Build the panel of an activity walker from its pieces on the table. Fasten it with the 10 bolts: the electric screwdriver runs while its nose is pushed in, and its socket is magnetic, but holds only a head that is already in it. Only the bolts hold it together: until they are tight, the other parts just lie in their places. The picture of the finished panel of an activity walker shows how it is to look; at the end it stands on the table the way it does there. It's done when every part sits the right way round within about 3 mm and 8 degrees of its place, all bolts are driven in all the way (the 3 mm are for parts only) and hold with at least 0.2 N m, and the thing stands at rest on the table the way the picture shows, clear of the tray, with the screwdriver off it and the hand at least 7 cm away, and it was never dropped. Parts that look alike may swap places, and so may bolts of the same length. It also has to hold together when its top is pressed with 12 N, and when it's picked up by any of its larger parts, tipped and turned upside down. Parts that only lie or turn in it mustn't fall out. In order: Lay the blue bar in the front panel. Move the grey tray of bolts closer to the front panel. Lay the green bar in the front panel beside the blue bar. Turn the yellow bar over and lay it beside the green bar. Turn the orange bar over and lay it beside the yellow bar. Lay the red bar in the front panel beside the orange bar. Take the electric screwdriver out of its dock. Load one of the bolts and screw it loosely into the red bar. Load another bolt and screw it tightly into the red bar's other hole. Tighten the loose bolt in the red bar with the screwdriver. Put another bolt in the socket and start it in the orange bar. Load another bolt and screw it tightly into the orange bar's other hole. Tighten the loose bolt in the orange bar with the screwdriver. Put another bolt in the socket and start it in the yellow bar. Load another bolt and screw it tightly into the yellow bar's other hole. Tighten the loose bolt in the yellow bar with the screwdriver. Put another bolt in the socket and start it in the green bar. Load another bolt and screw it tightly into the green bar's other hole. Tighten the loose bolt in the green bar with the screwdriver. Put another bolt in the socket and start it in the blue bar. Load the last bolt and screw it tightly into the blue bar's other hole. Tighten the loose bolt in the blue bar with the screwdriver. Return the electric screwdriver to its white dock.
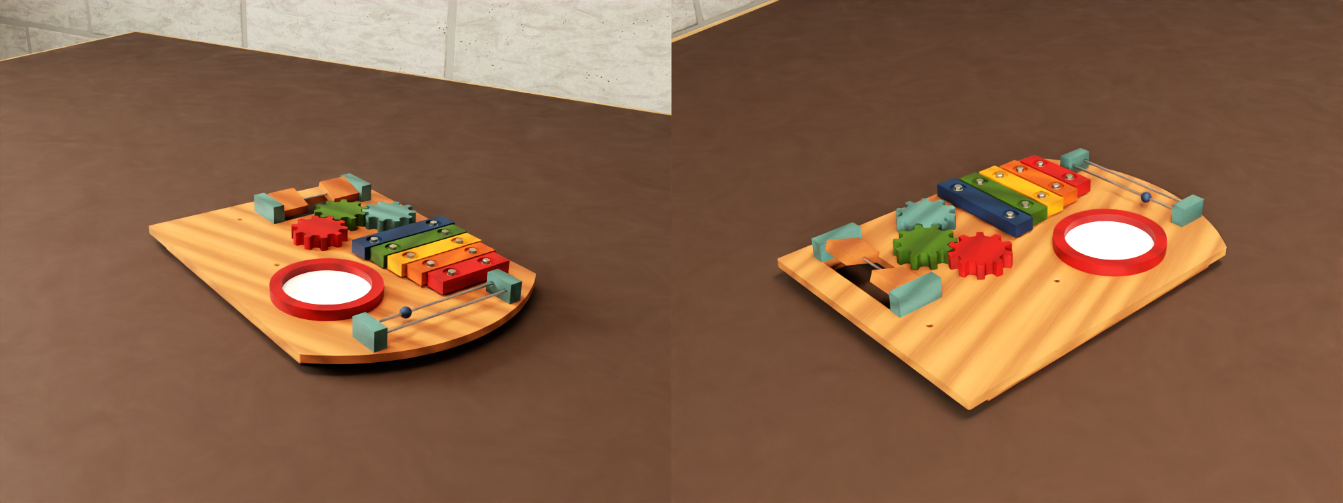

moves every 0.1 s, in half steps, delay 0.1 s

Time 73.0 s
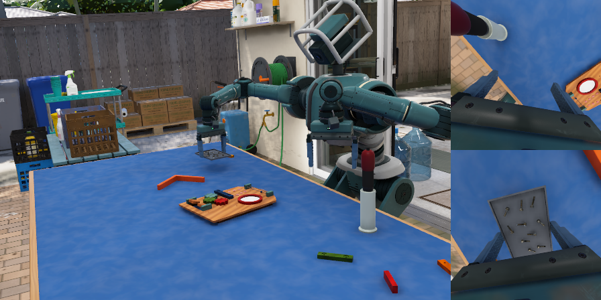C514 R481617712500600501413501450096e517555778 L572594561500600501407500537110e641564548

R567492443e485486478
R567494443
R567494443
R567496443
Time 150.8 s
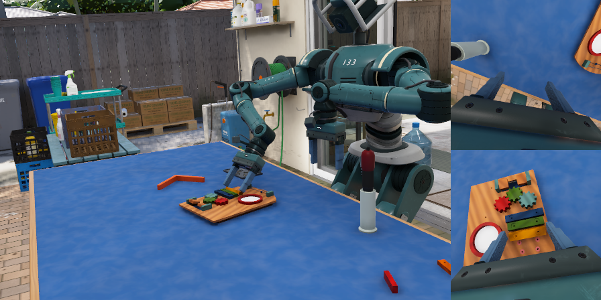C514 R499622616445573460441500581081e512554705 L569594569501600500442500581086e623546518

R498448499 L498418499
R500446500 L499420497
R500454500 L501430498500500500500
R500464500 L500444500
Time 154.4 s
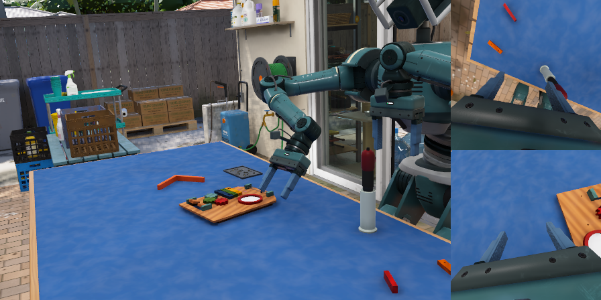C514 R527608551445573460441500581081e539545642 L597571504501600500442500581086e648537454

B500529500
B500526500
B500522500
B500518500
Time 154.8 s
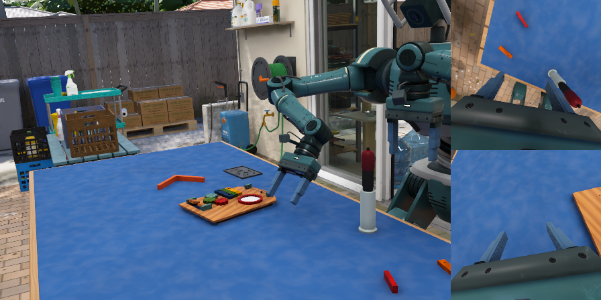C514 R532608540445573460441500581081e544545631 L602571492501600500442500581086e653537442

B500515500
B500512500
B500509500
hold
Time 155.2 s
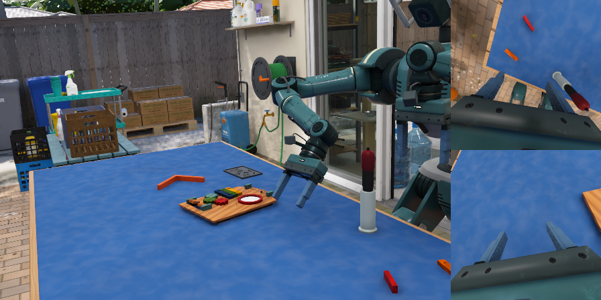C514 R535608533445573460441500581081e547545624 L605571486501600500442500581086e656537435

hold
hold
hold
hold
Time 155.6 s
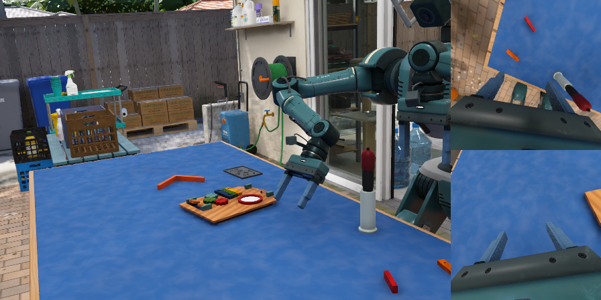C514 R535608533445573460441500581081e547545624 L605571486501600500442500581086e656537435

hold
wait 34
R505496519503500495500 L503510499500504500500
R513490551509500489500 L506526494500508500504
R519482580513500482500 L511546493500512500500
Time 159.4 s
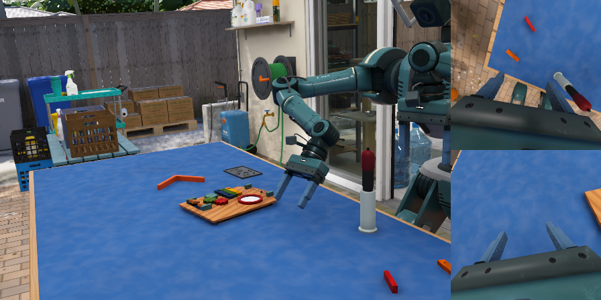C514 R535608534446574460441500581081e547544625 L605572485501600500443500582086e656538435

R524480596515500478500 L515558490500516500500
R526480600518500476500e522458584 L518566489500520500500
R527478603518500476500 L519570488500520500500e539520497
R525476602518500476500e534464582 L519572488500520500500
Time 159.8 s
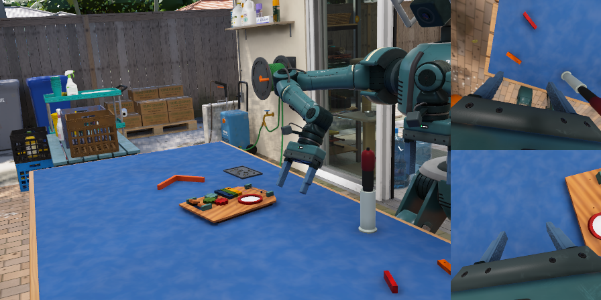C514 R541603555459586470441500581081e552536645 L608585483501600500454500589090e665542434

R527480603519500474500 L516572488500520500500
R525474602519500474500 L514566487499520502500
R529476606519500474500 L517570487499520502500
R529476606518500476500 L515568486500520500500
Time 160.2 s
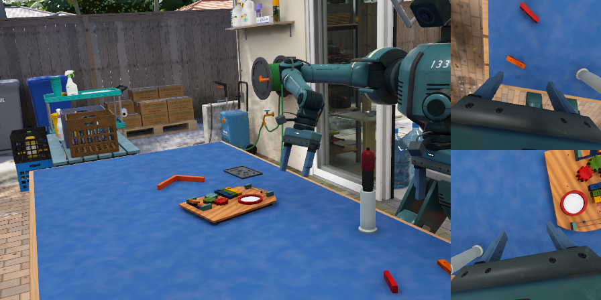C514 R545599573473594480441500581081e558532658 L611598481501600500465500594090e669546435

R529476604517500475500 L514566487500520500500
R525486594517500475500 L515560490500518500500
R524498583517500478500 L516556493500518500500
R519516564515500481500 L513546494500514500500
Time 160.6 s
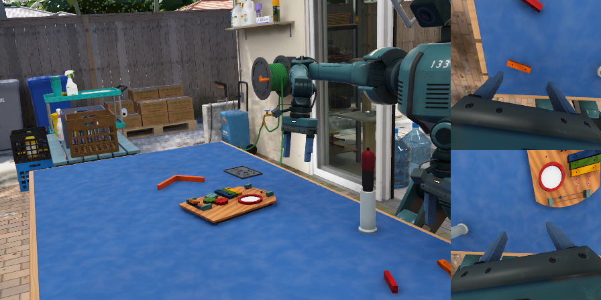C514 R551595594490599491441501581081e570532672 L614612478501600500479500598090e674548435

R511526545512500486500 L510536494500510500500
R506524526508500491500 L505522496500506500500
R503512511
L500500500
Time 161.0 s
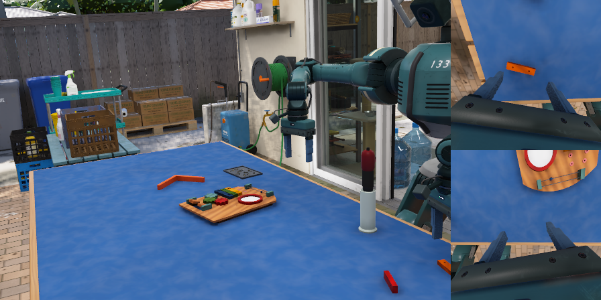C514 R554599604500600499441501581081e574534676 L616620477501600500487500599090e676550435

hold
L500500500
hold
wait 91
L500504500499500493500
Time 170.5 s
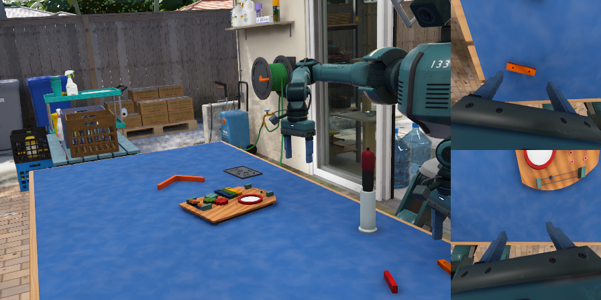C514 R554599605500600500441501581081e574534676 L616620477501600500487500599090e676550435

L499508497503500479500
L498512496505502464500
L498514495506502457500
L498514495504502456503
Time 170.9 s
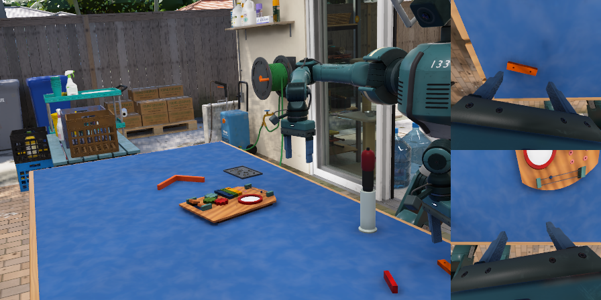C514 R554599605500600500441500581081e574534676 L616622476519598502488500599090e670553436

L498510492504500456500e429518512
L495510493504500456500
L495510493504502456495
L497512494504502456500e431518525
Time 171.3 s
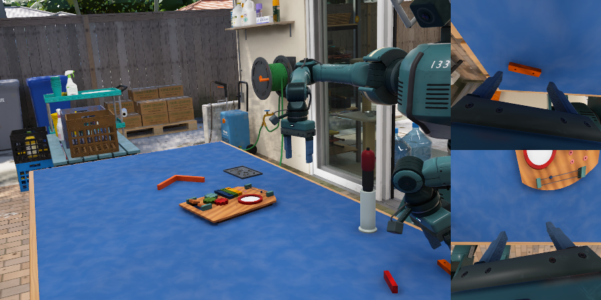C514 R554599605500600500441500581081e574534676 L616624475548587505488500599092e655557438

L497514494504502456500e428506526
L496520495503500467500e439500523
L498524496501500482500
L501520498e484500507
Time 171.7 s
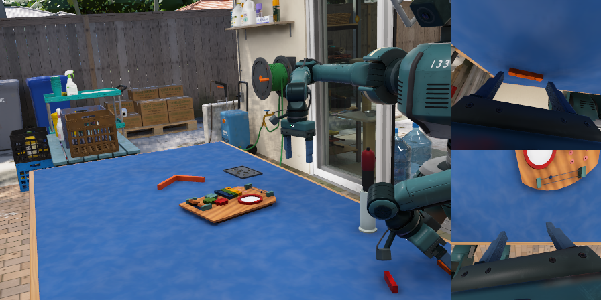C514 R554599605500600500441501581081e574534676 L615628474570571507489500599088e640560444

L501512498
hold
hold
hold
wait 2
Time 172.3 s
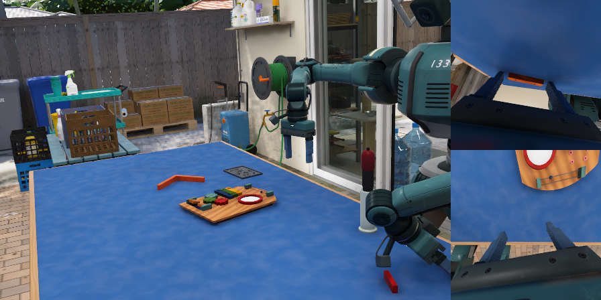C514 R554599605500600500441501581081e574534676 L615629473570571507489500599088e639559444

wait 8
L500500500500500500472
hold
hold
hold
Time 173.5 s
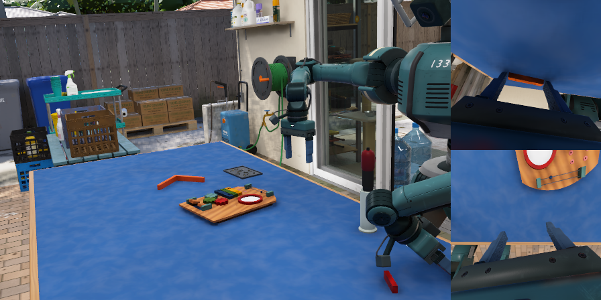C514 R554599605500600500441501581081e574534676 L615629473570571507489500599072e639559444

hold
hold
L500498500
L495486502500506504500e496482495
L486470501500512512500e496464491
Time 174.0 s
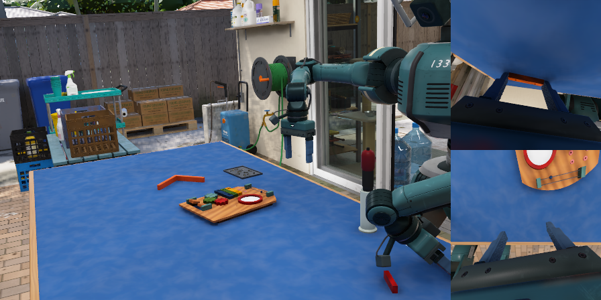C514 R554599605500600500441501581081e574534676 L615629474570571507490500599070e639559444

L471466502501522523500
L460472505501532535500
L448476510503538543500
L442472513506540547500
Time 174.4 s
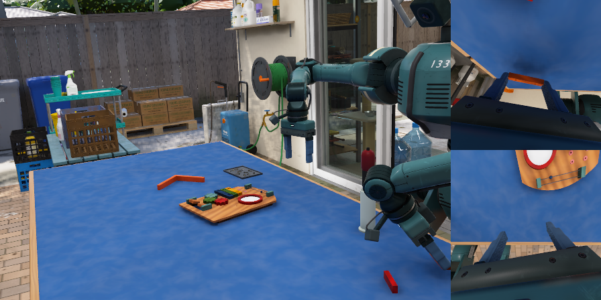C514 R554599605500600500441501581081e574534676 L608623474555583495508500600070e639553442

L441474515510542547500
L440476517515544547500
L437482517520544546500
L436486519523544545500
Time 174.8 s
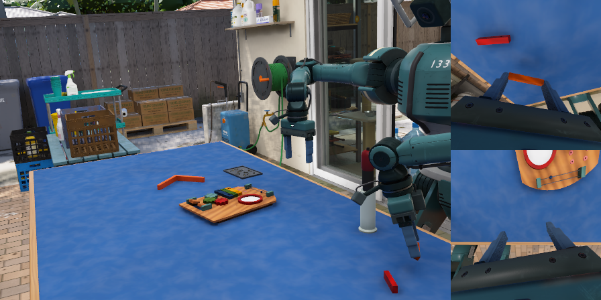C514 R554599605500600500441501581081e574534676 L595618477522597491539500592070e642548440

L438494520525544544500
L439500523531544543500
L441508524535544540500
L444516526537544537500
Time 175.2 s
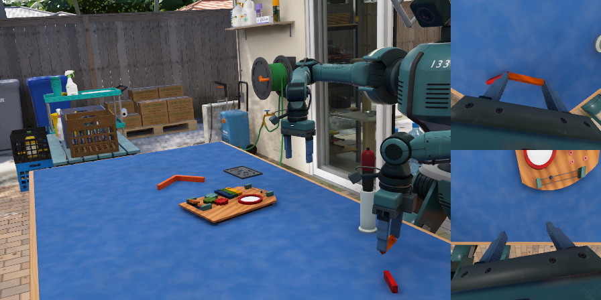C514 R554599605500600500441501581081e574534676 L582617482490599509566500575070e649548438

L446522527539542533500
L448524526541542530500
L451526525541542525500
L454524524541540521500
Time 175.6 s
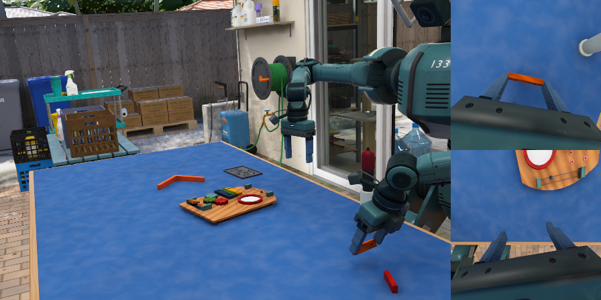C514 R554599605500600500441501581081e574534676 L571621487476588540586500551070e653554438

L461526524539536517500
L469528519533530514500
L482526511520518509500
L494522503507508504514
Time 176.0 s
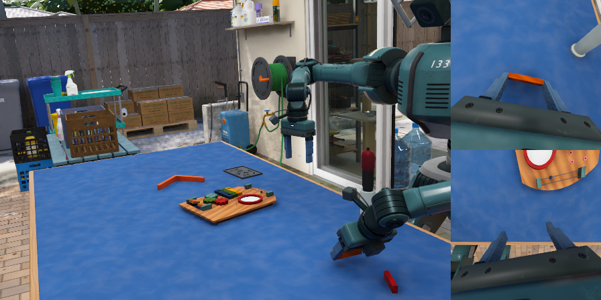C514 R554599605500600500441500581081e574534676 L563627492479572566596500530070e647564443

L500512500500502500508
hold
hold
hold
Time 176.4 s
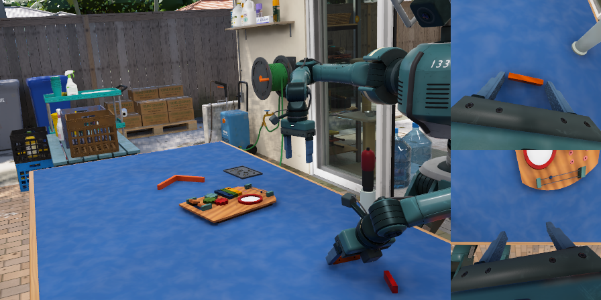C514 R554599605500600500441501581081e574534676 L563629492481571568596500528084e645567444

hold
hold
hold
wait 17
L500500500500500500505
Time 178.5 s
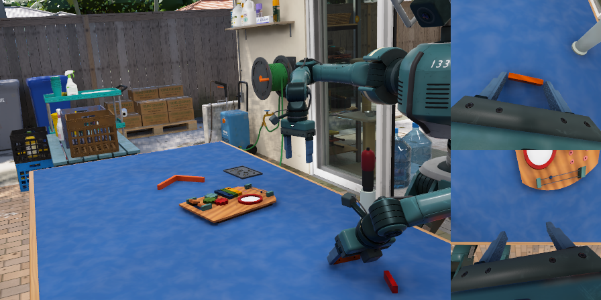C514 R554599605500600500441501581081e574534676 L563629492480571567596500528078e645567444

L499500502489500499500
L500500504472500493500
L500500504459500488500
L500500504452500487500
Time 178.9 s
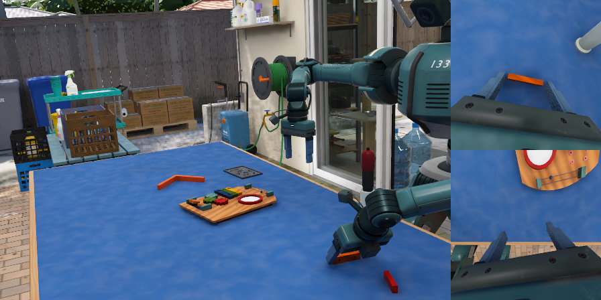C514 R554599605500600500441500581081e574534676 L563629492483580558596500528083e644564444

L498500503451502486500
L499498502451502486503
L500498500451500486500
L498498499450500487503
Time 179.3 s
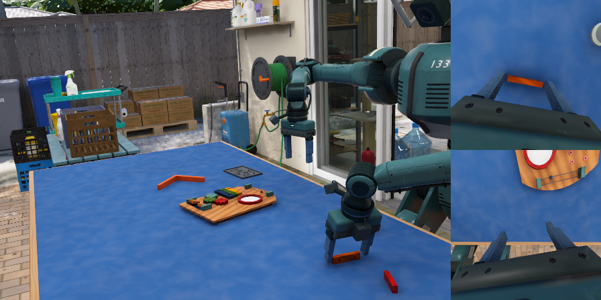C514 R554599605500600500441500581081e574534676 L563629493492596527596500527086e634557446

L498498499450500487500
L500500500451500486500
L500500500451500486500
L500500500451500486500
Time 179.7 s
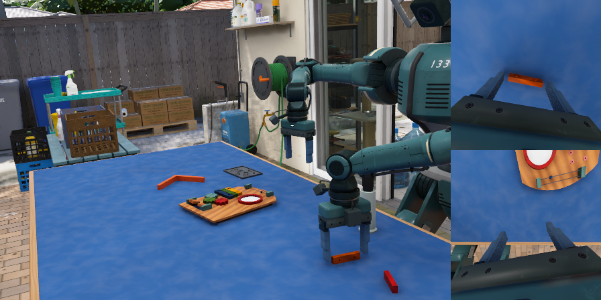C514 R554599605500600500441500581081e574534676 L563628493502600491596500527087e621552453

L499500502451500486500
L499502502449500485500
L499502502448500487500
L501502503450500487500
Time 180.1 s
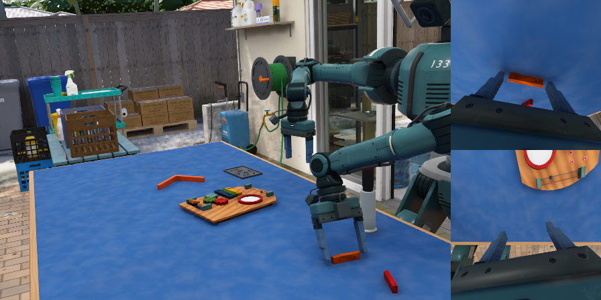C514 R554599605500600500441500581081e574534676 L562629493512589457596500527087e608551467

L501502503456500489500
L499506502466500490500
L499508502479500493500
hold
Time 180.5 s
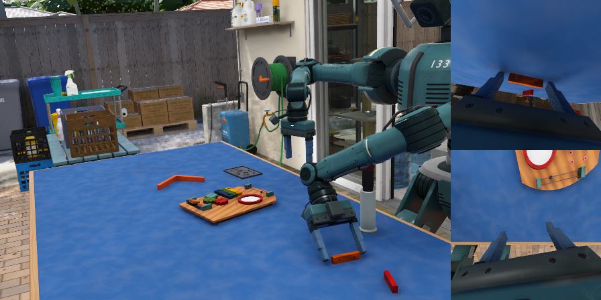C514 R554599605500600500441500581081e574534676 L562629493519572433596500527087e600554482

hold
hold
hold
hold
hold
L500500500500500500500
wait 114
L500500500500500500473
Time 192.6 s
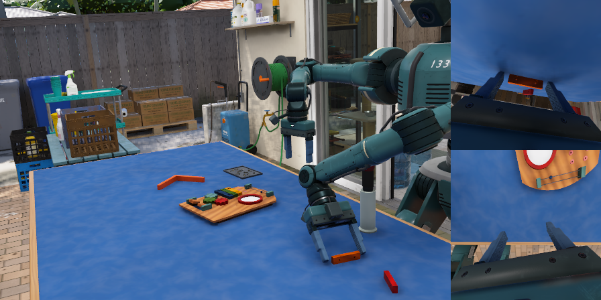C514 R554599605500600500441501581081e574534676 L562630493519571432596500527087e599555485

hold
hold
hold
L500498500
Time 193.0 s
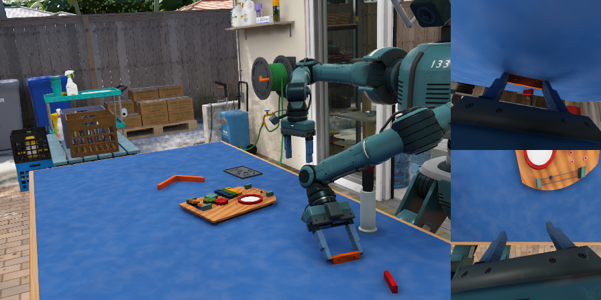C514 R554599605500600500441501581081e574534676 L562630493519570432596500527070e599555485

L500486500
L501468498
L507450495e499456481
L515438490e499436477
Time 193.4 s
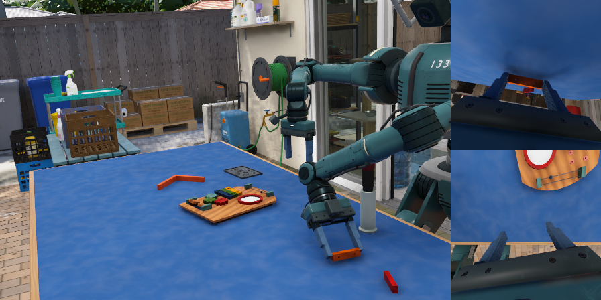C514 R554599605500600500441501581081e574534676 L562626493519571432596500527070e599553483

L520428486e501426473
Re498496499 L522430485e507424476
L520438486
L513450489
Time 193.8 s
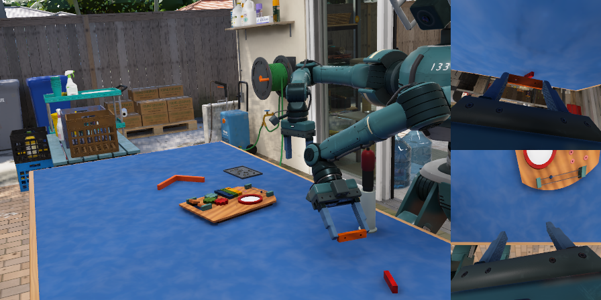C514 R554599605501600500441501581081e574535676 L566613491519571432596500527070e600539478

L507480495
hold
L500500500
L500500500
